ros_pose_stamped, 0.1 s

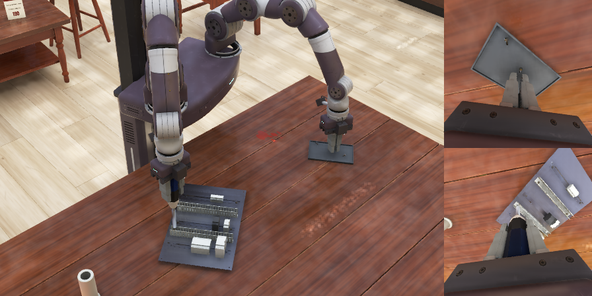R 249 -466 173, 0 0 -100, 32 95 0, 33. L 524 91 29, 6 -6 -100, 70 72 0, 8. Base. Camera 860 -1362 1218, -35 68 -64, 89 46 1
right_pose: {position: {x: 0.2494, y: -0.4661, z: 0.1732}, orientation: {x: 0.163, y: 0.987, z: 0.000, w: 0.001}}
right_gripper: {position: 0.0325}
left_pose: {position: {x: 0.5238, y: 0.0912, z: 0.0289}, orientation: {x: 0.377, y: 0.925, z: -0.017, w: 0.042}}
left_gripper: {position: 0.0084}
base: {forward: 0.0000, left: 0.0000, turn_left: 0.000}

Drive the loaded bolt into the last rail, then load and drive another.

right_pose: {position: {x: 0.2485, y: -0.4659, z: 0.1709}, orientation: {x: 0.163, y: 0.987, z: 0.000, w: 0.001}}
right_gripper: {position: 0.0004}
left_pose: {position: {x: 0.5237, y: 0.0913, z: 0.0290}, orientation: {x: 0.377, y: 0.925, z: -0.018, w: 0.042}}
left_gripper: {position: 0.0092}
base: {forward: 0.0000, left: 0.0001, turn_left: 0.001}
